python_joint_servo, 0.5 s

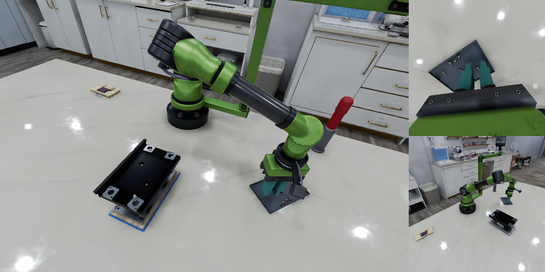R joints -14 59 66 98 -81 80 -132, 238 370 35, -1 -4 -100, 45 -89 4, 18. Camera 607 294 500, -70 -25 -67, -38 92 6
arm.servo_j([-0.245, 1.024, 1.155, 1.704, -1.417, 1.403, -2.299])
arm.gripper.move(0.018)

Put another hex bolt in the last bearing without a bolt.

arm.servo_j([-0.210, 1.046, 1.187, 1.740, -1.455, 1.362, -2.547])
